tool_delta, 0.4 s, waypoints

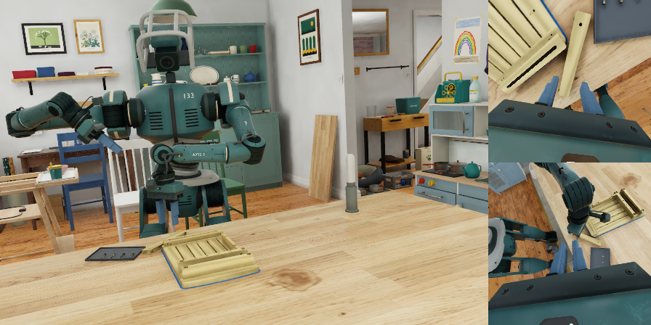R -403 146 1326, 70 71 9, 12 0 -99, 12. L -265 378 1305, 0 100 0, -87 0 49, 42. Base. Camera 447, -1 16 99, 100 8 0

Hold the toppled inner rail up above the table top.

R500500500 L500500515 B500500500
